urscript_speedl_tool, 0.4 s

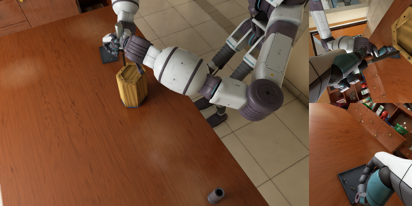R -248 968 1000, -1 100 1, -78 -2 62, 0, tips 24 46 133, 27 71 135, 9 54 93. L -203 677 761, -88 39 26, -31 -7 -95, 0, tips 85 -117 97, 32 -42 86, 7 -41 72. Base. Camera 1008, 0 83 55, 100 -1 0

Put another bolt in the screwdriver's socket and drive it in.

speedl(in_tool([0.000, 0.000, 0.000, 0.00, 0.00, 0.00]), a=5) # right
rq_move(255) # right
set_thumb([0.000, 0.000, 0.000]) # right
set_index([0.000, 0.000, 0.000]) # right
set_middle([0.000, 0.000, 0.000]) # right
speedl(in_tool([0.022, -0.002, 0.010, 0.00, 0.00, 0.00]), a=5) # left
rq_move(255) # left
set_thumb([0.000, 0.000, 0.000]) # left
set_index([0.000, 0.000, 0.000]) # left
set_middle([0.000, 0.000, 0.000]) # left
set_base([0.000, 0.000, 0.000])
